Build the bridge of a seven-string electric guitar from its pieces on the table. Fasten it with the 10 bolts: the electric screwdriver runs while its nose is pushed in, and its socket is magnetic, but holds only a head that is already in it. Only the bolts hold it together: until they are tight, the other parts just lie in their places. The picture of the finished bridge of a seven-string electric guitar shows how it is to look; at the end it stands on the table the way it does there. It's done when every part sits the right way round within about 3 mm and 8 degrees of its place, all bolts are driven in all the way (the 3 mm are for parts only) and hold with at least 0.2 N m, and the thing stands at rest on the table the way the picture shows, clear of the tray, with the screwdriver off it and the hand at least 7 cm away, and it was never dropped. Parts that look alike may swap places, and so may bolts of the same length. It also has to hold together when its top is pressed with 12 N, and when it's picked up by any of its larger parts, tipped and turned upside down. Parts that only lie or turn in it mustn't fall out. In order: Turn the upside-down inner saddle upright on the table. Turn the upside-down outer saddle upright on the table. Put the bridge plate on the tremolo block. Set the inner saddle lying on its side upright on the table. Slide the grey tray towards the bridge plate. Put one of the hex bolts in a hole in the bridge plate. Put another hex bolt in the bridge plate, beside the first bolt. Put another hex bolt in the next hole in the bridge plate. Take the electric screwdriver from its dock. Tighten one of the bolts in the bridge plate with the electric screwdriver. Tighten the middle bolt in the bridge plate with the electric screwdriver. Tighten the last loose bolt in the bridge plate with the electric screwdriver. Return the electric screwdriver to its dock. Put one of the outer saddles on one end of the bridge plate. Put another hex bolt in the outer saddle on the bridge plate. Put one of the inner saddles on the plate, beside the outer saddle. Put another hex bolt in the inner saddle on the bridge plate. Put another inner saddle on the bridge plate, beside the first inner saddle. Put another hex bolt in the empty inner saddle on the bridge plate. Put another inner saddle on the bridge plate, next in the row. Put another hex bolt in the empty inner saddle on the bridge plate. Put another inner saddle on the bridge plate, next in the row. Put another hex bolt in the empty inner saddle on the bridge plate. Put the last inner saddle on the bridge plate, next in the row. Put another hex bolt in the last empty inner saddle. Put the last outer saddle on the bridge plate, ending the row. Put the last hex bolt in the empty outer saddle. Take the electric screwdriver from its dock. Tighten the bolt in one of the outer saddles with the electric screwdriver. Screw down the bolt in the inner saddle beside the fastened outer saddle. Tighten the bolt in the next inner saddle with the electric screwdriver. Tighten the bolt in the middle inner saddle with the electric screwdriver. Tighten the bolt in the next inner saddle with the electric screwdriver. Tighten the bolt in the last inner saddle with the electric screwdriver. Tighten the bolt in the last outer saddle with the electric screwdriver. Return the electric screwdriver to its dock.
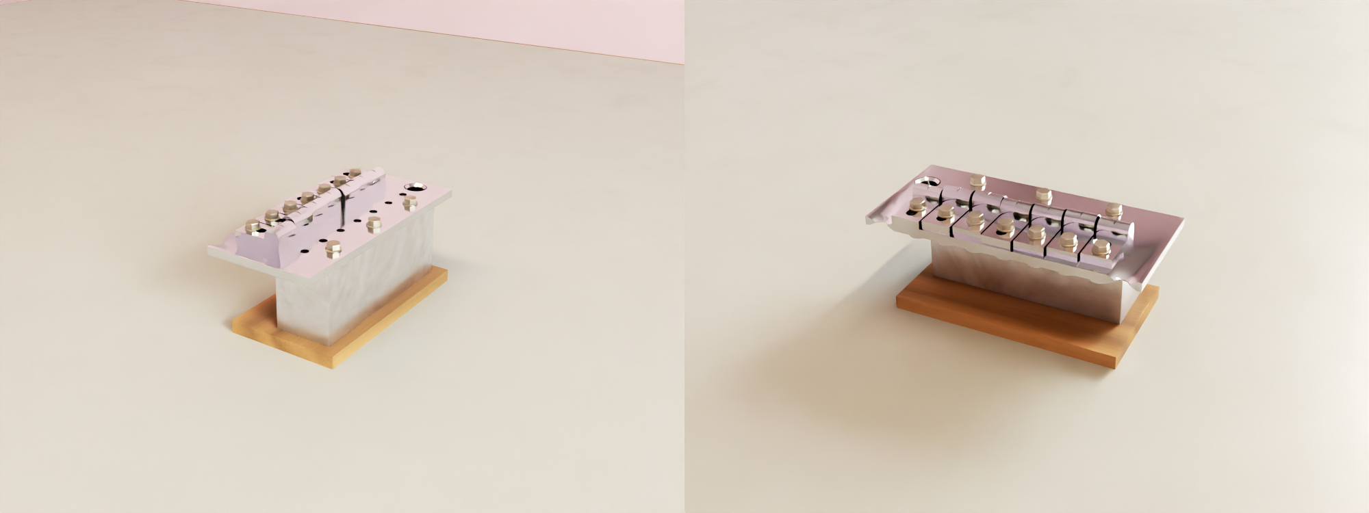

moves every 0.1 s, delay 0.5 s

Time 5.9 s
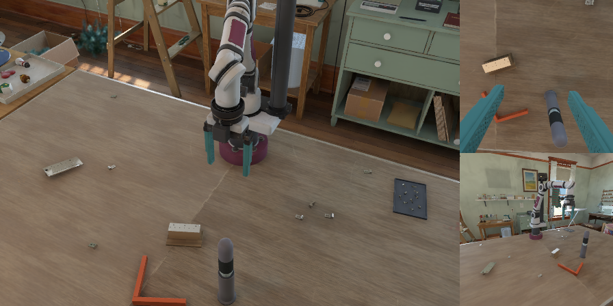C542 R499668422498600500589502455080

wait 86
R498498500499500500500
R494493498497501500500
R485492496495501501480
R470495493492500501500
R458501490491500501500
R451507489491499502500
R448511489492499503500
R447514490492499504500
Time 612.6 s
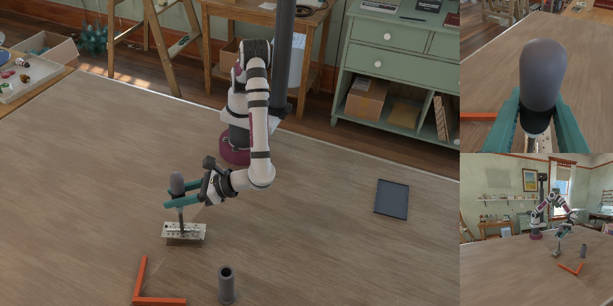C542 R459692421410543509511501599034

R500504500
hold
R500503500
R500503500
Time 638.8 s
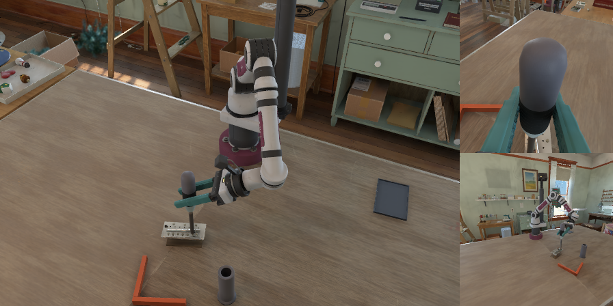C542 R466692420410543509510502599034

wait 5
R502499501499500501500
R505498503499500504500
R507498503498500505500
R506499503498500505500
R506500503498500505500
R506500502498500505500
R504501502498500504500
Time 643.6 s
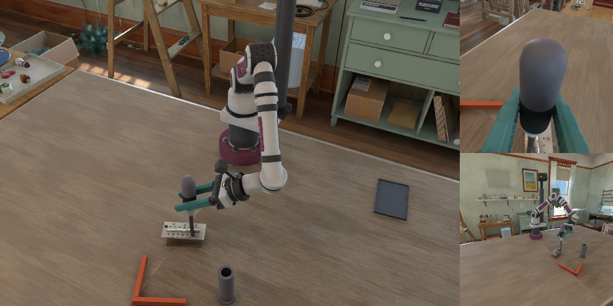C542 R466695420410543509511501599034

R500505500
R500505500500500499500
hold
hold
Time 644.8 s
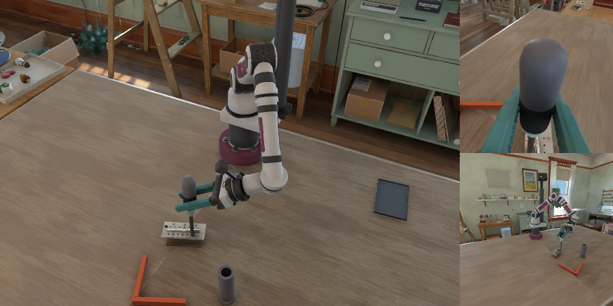C542 R466695420410542509511502599034

hold
hold
hold
hold
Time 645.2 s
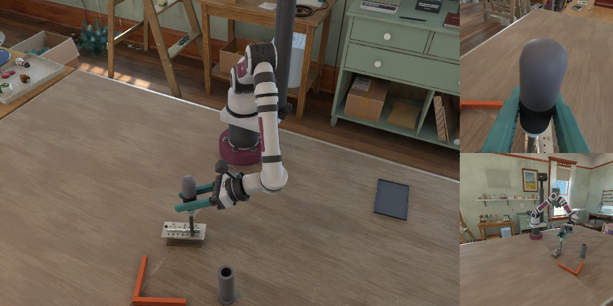C542 R466695420410543508510501599034

hold
hold
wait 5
R500502500
R500500499
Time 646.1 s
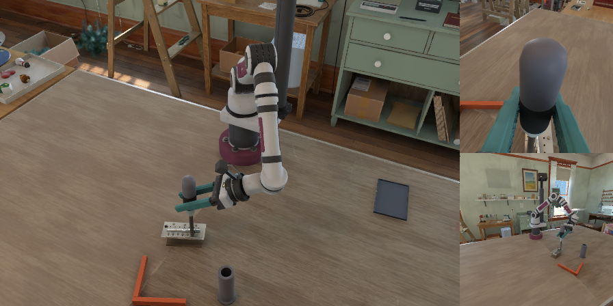C542 R466695420410543509511501599034

R500495499
R500491499
R502489500
R505489500
R507494499
R508499498
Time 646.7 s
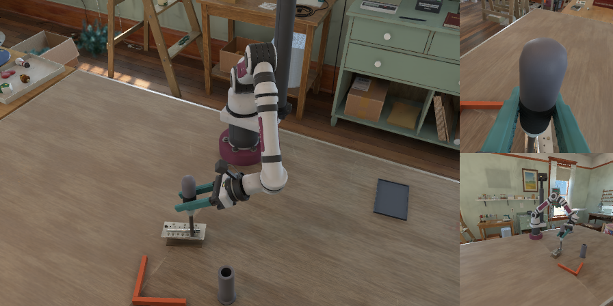C542 R466694420410543509511501599034

R506502499
R503502500
R501501500
hold
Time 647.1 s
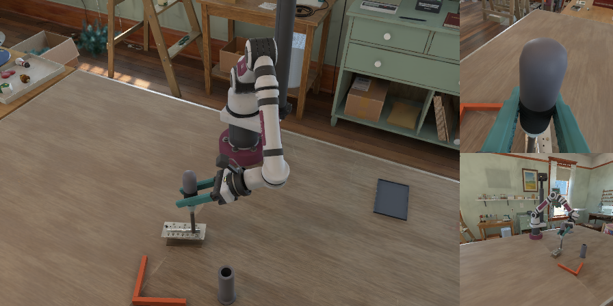C542 R467690420410543509511502599034

hold
hold
hold
hold
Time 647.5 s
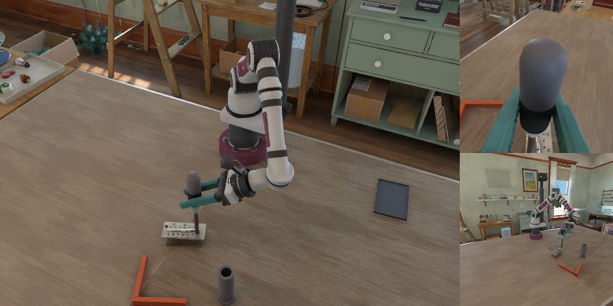C542 R469691419410543509511502599034

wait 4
R500500500
R500502500
R500503500
R500502500
R500501501
R500501501
R500502501
R499502501
R499502501
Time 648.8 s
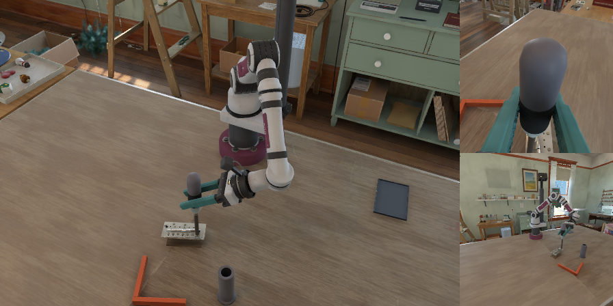C542 R469692419410543509511502599034

hold
R500502500
R501500499
R501499499
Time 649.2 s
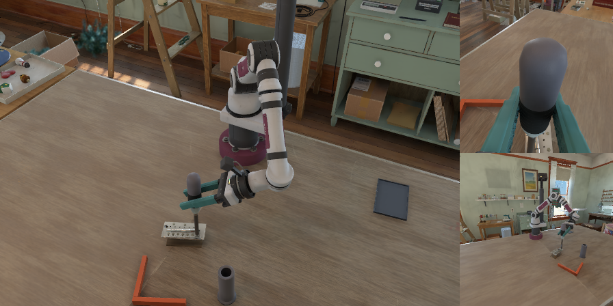C542 R469692420410543509511502599034

hold
hold
hold
hold
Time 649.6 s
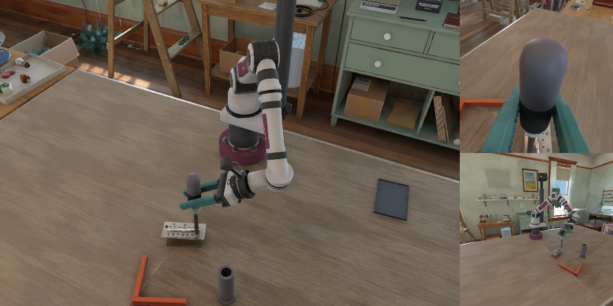C542 R469693420410543509511501599034

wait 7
R501501499
R501502499
R501503499
R501504500
R500504500
R500504499
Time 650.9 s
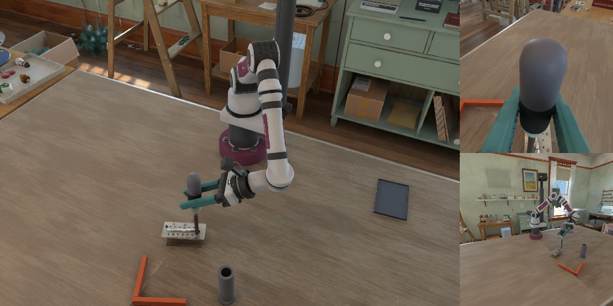C542 R469692420410543509511501599034

R500504499
R501504500
R501505500
hold
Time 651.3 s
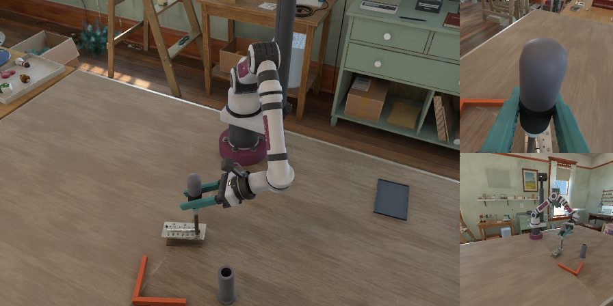C542 R469693420410542509511501599034

R500506499
hold
hold
R500506500
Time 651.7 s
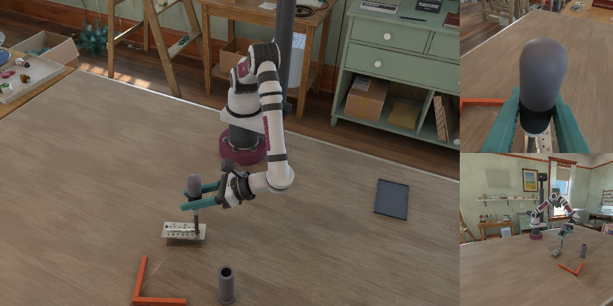C542 R469693420410542509511501599034

hold
hold
hold
hold
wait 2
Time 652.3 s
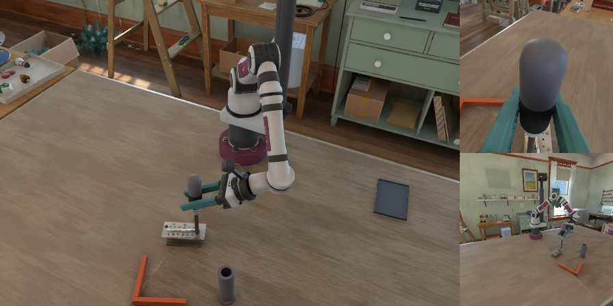C542 R469693420410542509511501599034

hold
hold
R500503500
R500500500
R500497499
R500496499
hold
R500498500
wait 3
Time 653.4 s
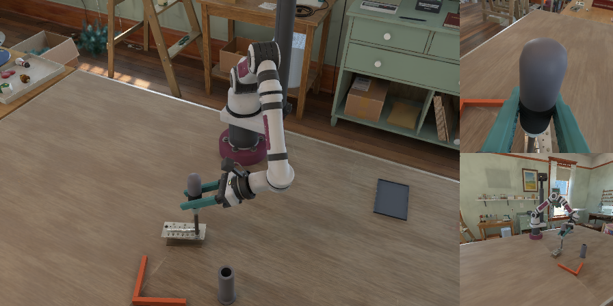C542 R469692420410542509511501599034

hold
hold
hold
hold
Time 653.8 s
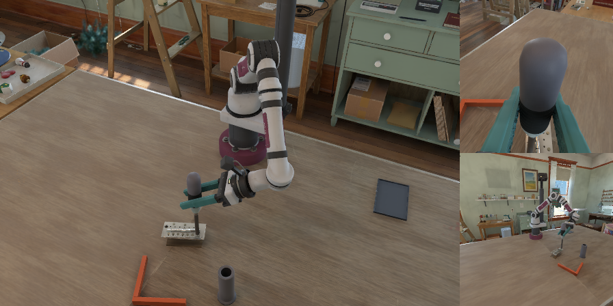C542 R469692420410543509511502599034

hold
R500500500
R500501500
R500501500
R501501500
R501502500
R500502501
R499502502
hold
R500502501
R500503500
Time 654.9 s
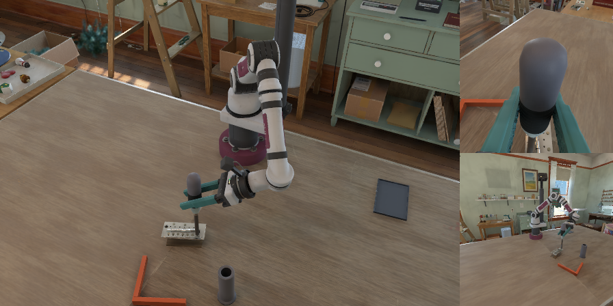C542 R469692420410543509511501599034

R500502500
R500500500
R500499500
hold
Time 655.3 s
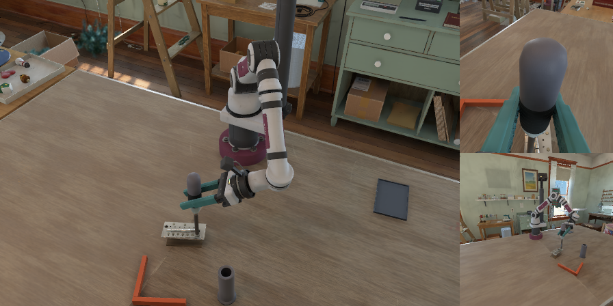C542 R469693420410543509511502599034

hold
hold
hold
hold
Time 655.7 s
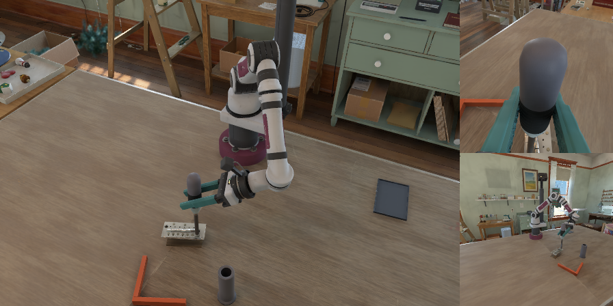C542 R469693420410543509511501599034

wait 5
R501501499
R501502499
R501503499
R500504499
R500504499
R500504499
R501504499
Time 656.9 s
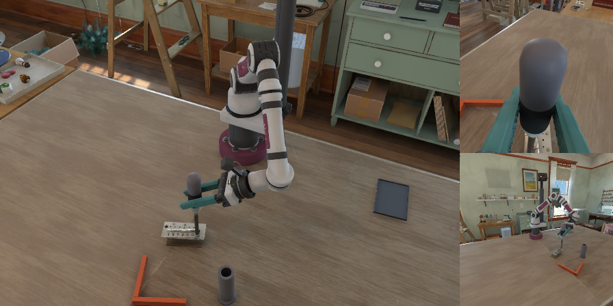C542 R469692420410543509511501599034

R501504500
R500505500
R500506499
hold
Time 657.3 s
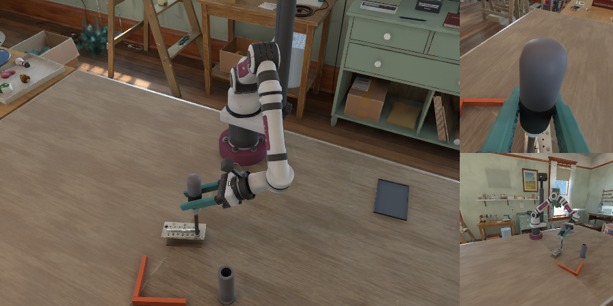C542 R469693420410543509511501599034

R500507500
hold
hold
hold
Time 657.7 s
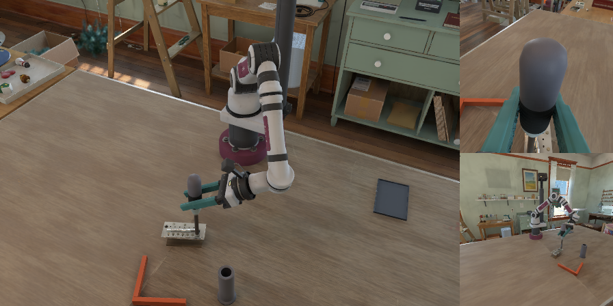C542 R469693420410542509511501599034

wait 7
R500505500
R500502500
R500499499
R500496499
R500497499
hold
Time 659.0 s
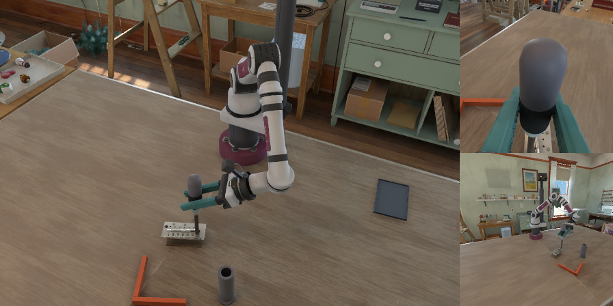C542 R469693420410542509511501599034

R500499500
hold
hold
hold
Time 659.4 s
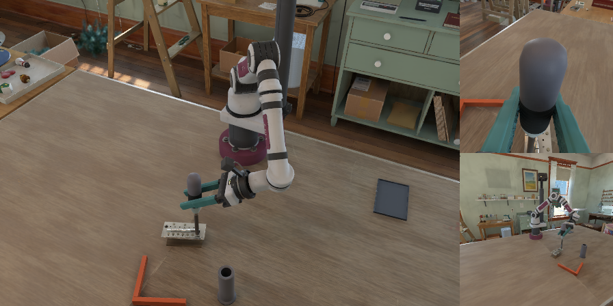C542 R469692420410543509511501599034

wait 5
R499499501
R498500501
hold
R500501500
R501501500
R502501500
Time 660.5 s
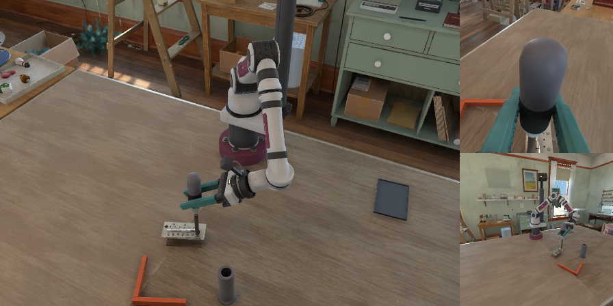C542 R469692420410543509511502599034

R502501500
R502501501
hold
R500501500
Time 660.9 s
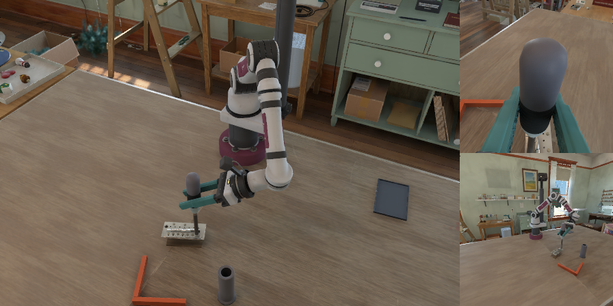C542 R469692420410543509511501599034

hold
R499499500
hold
hold
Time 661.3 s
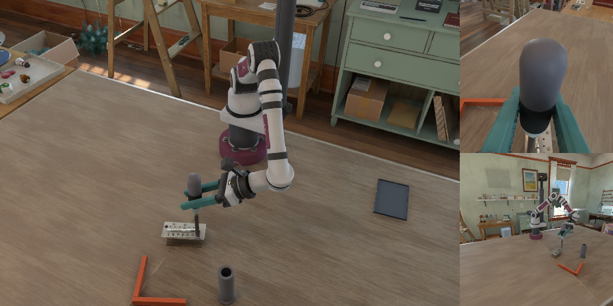C542 R470693420410543509511502599034

R500499500
hold
hold
hold
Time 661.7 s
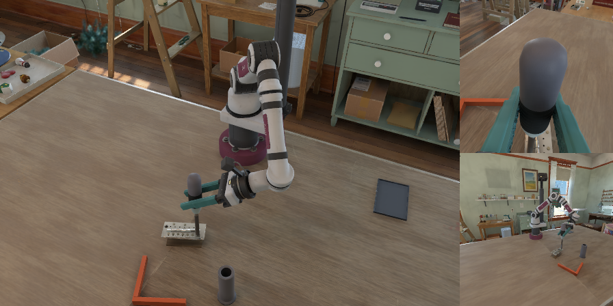C542 R469693420410543509511502599034

hold
hold
hold
hold
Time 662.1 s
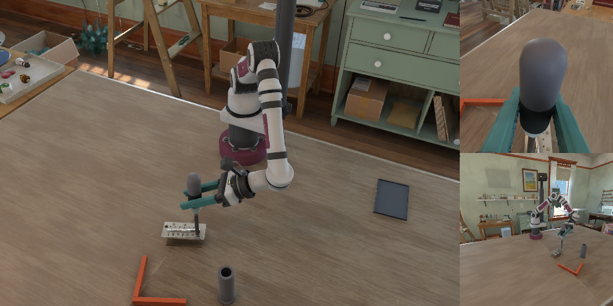C542 R469693420410543509511502599034

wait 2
R501500500
hold
R501501500
R500502500
R500503500
R500503500
R500503500
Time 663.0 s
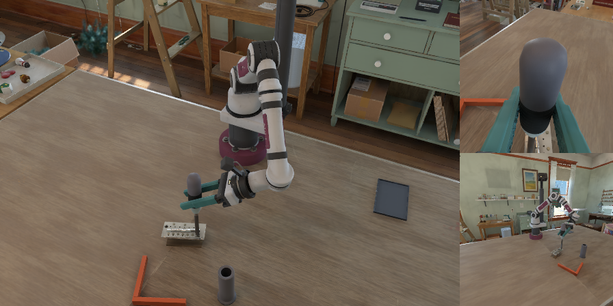C542 R469693420410543509511502599034

R500504500
hold
R500503500
R500503500
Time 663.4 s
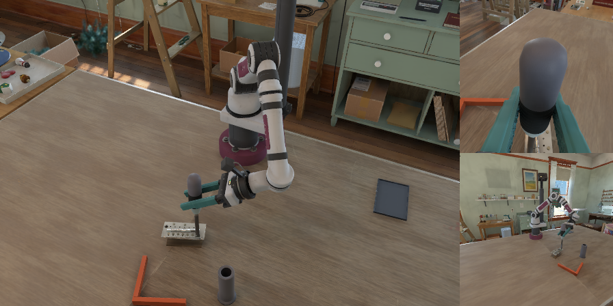C542 R469693420410543509511502599034

hold
R500503500
hold
hold
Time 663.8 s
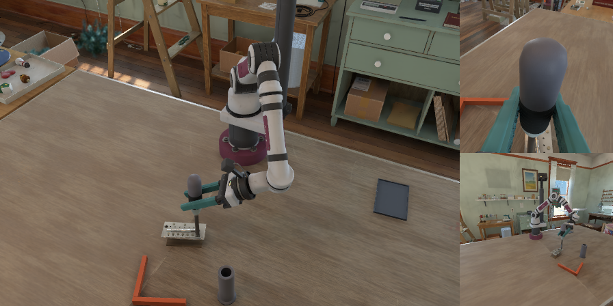C542 R470694420410543509511501599034

hold
hold
hold
hold
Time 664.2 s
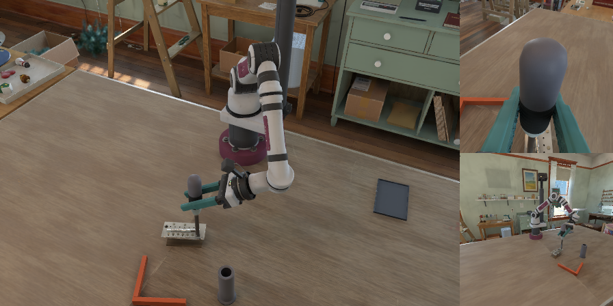C542 R470694420410543509511501599034

hold
hold
hold
R500504499
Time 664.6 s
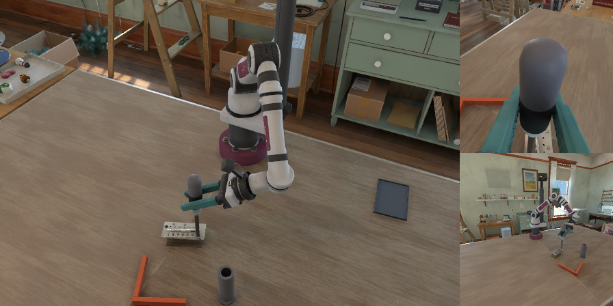C542 R470694420410543509511501599034

hold
R499505500
hold
hold
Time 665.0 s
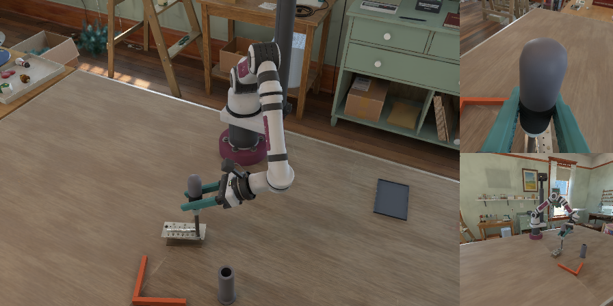C542 R470694420410543509511501599034

hold
R500506500
hold
R500500500500500500500
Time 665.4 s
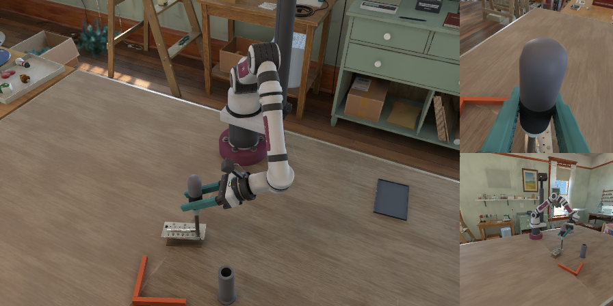C542 R470694420410543509511501599034

hold
hold
hold
hold
